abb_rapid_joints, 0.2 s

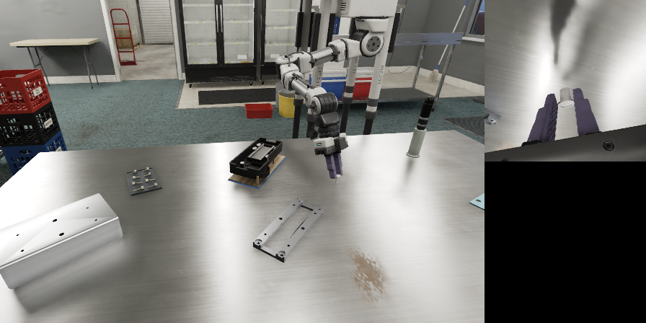R joints 88 77 -98 96 82 -61 -24, 731 -286 42, 37 16 -91, -53 85 -7, 22. Torso joints 657. Base. Camera 1502 -672 520, -88 10 -47, 11 99 -1
MoveAbsJ [87.5,77.0,-97.5,95.8,82.0,-60.9,-24.5], vmax, fine, tool0;
g_MoveTo 21.9;
Set_torso [657.2];
Set_base [0.0,0.0,0.0];

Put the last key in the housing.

MoveAbsJ [87.2,75.7,-96.6,93.7,84.6,-62.0,-22.6], vmax, fine, tool0;
g_MoveTo 18.9;
Set_base [0.0,-0.1,0.0];
